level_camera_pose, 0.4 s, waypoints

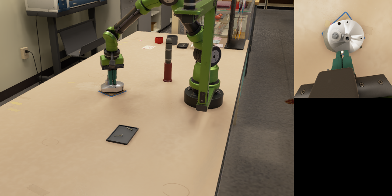R -156 506 1314, -5 99 16, 95 0 30, 6. Camera 576, 0 41 91, 100 0 0
R461627579495599516595500530006

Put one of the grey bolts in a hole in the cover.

R461627579495599516595500530003
